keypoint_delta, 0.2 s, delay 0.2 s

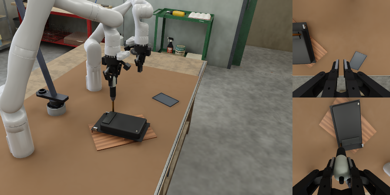R -135 579 1119, 0 100 -1, -46 -1 -89, 30. L -1 579 1304, 0 100 0, 33 0 94, 11. Camera 829, 3 51 86, 100 -6 0

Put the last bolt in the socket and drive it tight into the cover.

R499506499496499493505499511
